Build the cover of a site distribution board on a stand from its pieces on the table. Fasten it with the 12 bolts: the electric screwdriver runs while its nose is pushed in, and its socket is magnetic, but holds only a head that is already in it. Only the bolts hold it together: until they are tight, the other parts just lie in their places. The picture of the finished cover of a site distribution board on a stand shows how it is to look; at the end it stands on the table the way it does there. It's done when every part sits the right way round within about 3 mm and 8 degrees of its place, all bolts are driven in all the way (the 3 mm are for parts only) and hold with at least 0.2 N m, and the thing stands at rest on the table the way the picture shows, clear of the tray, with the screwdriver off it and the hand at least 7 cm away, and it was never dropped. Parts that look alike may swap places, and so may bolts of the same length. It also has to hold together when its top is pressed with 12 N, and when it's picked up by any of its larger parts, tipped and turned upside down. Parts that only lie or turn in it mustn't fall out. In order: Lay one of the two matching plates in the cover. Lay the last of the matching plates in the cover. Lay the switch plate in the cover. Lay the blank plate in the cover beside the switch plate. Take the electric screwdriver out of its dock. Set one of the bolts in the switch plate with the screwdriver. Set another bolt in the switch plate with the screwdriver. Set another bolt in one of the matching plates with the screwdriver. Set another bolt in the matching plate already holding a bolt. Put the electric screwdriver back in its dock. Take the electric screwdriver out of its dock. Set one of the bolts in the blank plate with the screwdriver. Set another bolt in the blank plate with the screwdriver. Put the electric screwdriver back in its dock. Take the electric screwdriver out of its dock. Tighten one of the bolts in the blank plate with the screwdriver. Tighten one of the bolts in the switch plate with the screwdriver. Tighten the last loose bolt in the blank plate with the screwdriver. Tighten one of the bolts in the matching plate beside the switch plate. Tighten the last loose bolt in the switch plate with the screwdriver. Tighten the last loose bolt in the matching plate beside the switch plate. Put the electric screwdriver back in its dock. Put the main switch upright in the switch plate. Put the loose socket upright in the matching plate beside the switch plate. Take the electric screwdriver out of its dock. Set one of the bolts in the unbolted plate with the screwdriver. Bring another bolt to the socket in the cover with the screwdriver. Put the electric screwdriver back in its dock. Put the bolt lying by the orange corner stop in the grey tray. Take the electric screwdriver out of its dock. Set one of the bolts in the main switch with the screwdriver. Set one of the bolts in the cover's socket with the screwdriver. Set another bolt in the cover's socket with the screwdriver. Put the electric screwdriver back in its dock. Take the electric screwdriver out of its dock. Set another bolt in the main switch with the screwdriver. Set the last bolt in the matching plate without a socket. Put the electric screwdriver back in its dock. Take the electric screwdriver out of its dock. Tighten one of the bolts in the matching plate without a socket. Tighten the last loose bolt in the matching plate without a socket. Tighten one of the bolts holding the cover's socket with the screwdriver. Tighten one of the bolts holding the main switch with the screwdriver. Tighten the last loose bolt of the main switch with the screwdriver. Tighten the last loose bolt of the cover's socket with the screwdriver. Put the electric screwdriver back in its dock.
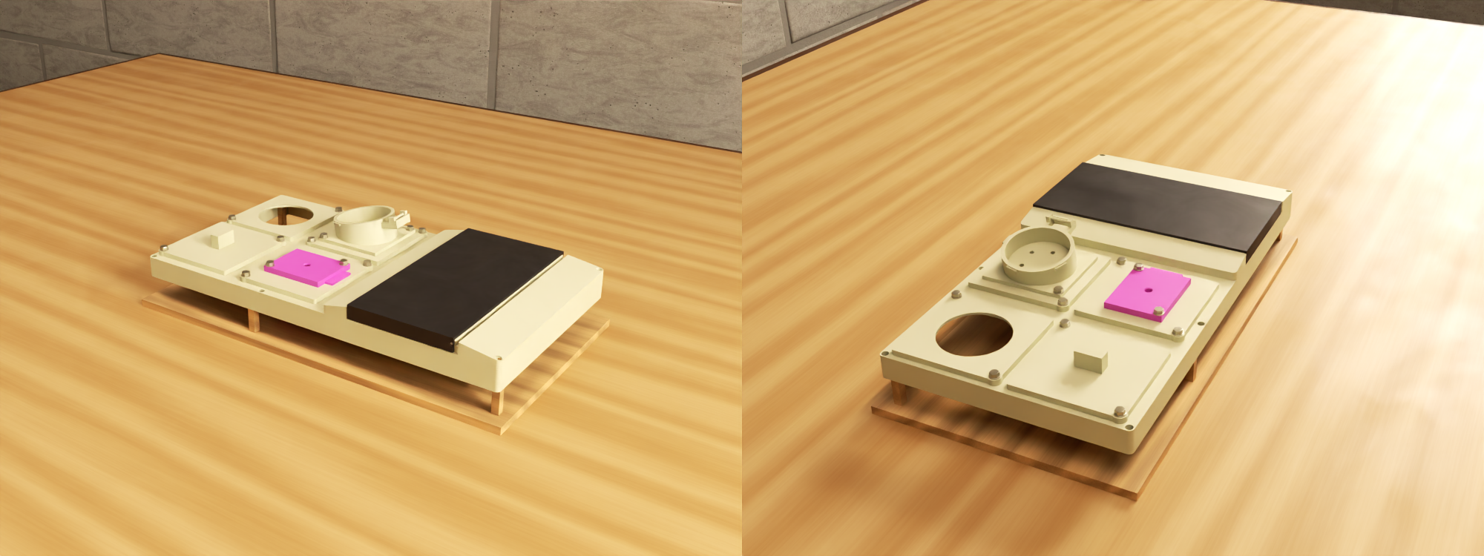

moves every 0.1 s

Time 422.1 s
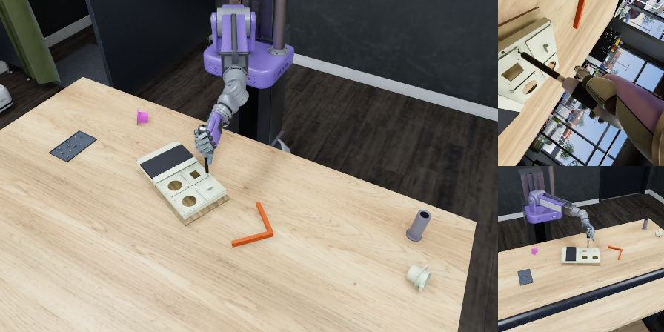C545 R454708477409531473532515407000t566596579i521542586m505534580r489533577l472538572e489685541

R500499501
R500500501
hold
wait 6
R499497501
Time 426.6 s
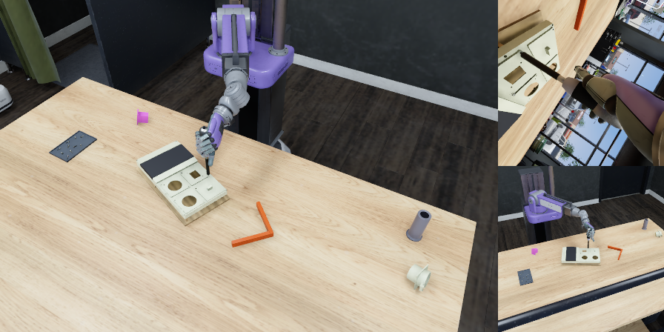C545 R455709476409530473532515407000t566595579i521542586m505534580r489533577l472538572e489687540

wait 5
R499499501
hold
R500499501
hold
hold
hold
R498500501
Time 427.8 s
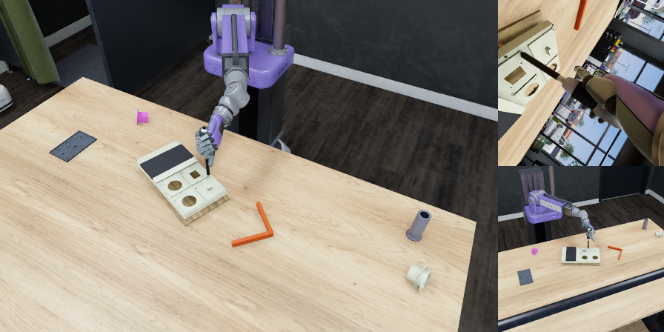C545 R455709476409531473532515407000t566596579i521542586m505534580r489533577l472538572e489687540

R497501501
R497502500
R498503500
R498503500
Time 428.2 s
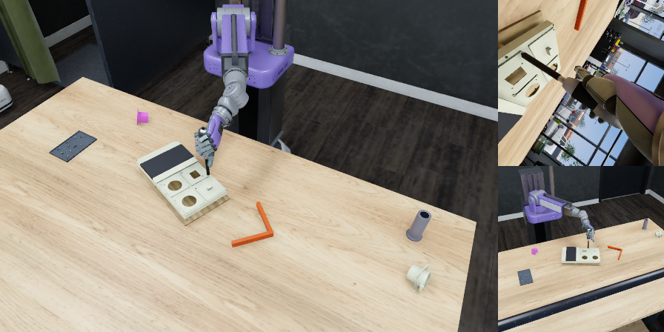C545 R454710476409532473532515407000t565596579i521542586m505534580r489533577l472538572e489687540

hold
hold
hold
hold
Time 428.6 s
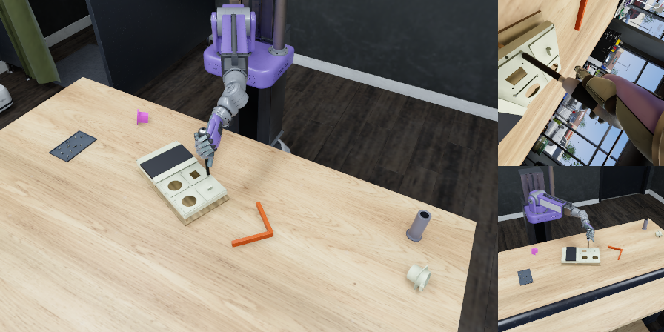C545 R454710476409532474532515407000t565596579i521542586m505534580r489533577l472538572e488687540

hold
R499501501
hold
hold
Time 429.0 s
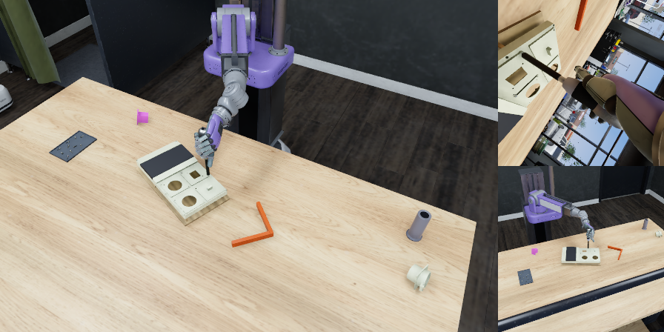C545 R454710476409532473532515407000t565596579i521542586m505534580r489533577l472538572e488687540

hold
hold
hold
hold
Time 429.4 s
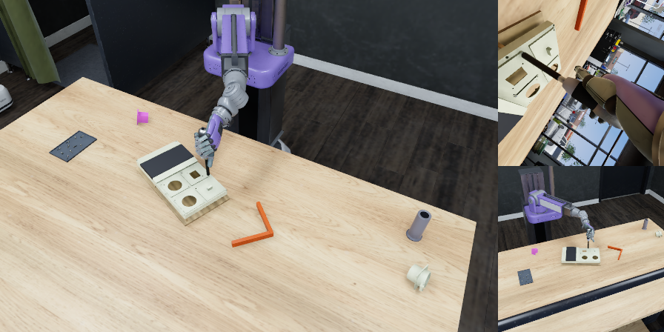C545 R454710476409532473532515407000t565596579i521542586m505534580r489533577l472538572e488687540

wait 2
R499500501
R500499501
R501498501
hold
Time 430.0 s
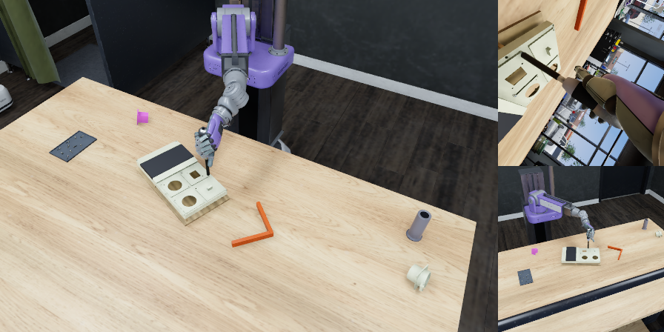C545 R454710476409532474532515407000t565596579i521542586m505534580r489533577l472538572e489687540

hold
hold
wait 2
R500500501
hold
